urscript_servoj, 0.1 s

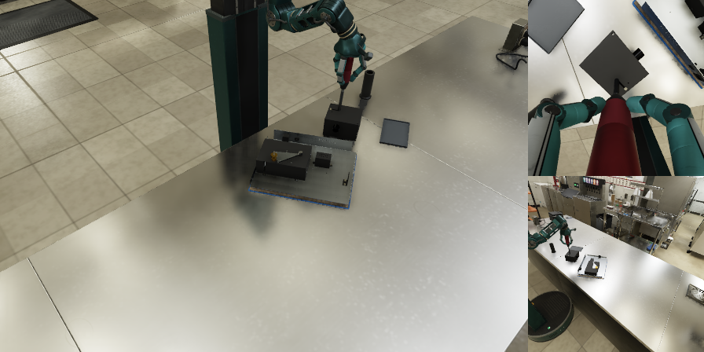R joints 6 3 118 31 -94 136, 420 19 205, -1 0 -100, -68 -73 1, 28, tips 0 -22 151, 20 11 151, -19 11 151. Torso joints 799. Base. Camera 1154 -1002 932, -54 48 -69, 67 74 0
servoj([0.1080, 0.0498, 2.0513, 0.5377, -1.6329, 2.3749])
rq_move(206)
set_thumb([0.000, -0.022, 0.151])
set_index([0.020, 0.011, 0.151])
set_middle([-0.019, 0.011, 0.151])
set_torso([0.799])
set_base([0.000, 0.000, 0.0000])

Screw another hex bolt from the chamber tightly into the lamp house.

servoj([0.1165, 0.0378, 2.0694, 0.5457, -1.6369, 2.3729])
rq_move(231)
set_thumb([-0.001, 0.004, 0.137])
set_index([0.000, -0.012, 0.136])
set_middle([0.005, -0.015, 0.131])
set_base([0.000, 0.000, 0.0001])
